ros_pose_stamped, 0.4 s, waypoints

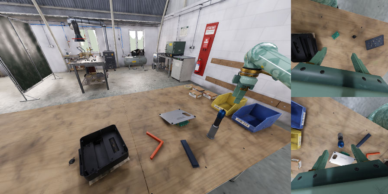R 435 -626 321, 0 0 -100, -61 79 0, 72. L 420 360 291, 0 0 -100, 0 100 0, 78. Base. Head -19 30. Camera 176 -30 577, 82 -29 -50, -33 -94 0
right_pose: {position: {x: 0.4350, y: -0.6257, z: 0.3208}, orientation: {x: -0.322, y: 0.947, z: 0.000, w: 0.002}}
right_gripper: {position: 0.0719}
left_pose: {position: {x: 0.4200, y: 0.3603, z: 0.2911}, orientation: {x: 0.002, y: -1.000, z: 0.001, w: 0.001}}
left_gripper: {position: 0.0783}
base: {forward: 0.0000, left: 0.0000, turn_left: 0.000}
head: {pan: -0.338, tilt: 0.520}

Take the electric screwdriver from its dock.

right_pose: {position: {x: 0.4548, y: -0.6104, z: 0.2027}, orientation: {x: -0.323, y: 0.946, z: 0.001, w: 0.003}}
left_pose: {position: {x: 0.4202, y: 0.3603, z: 0.2910}, orientation: {x: 0.002, y: -1.000, z: 0.001, w: 0.001}}
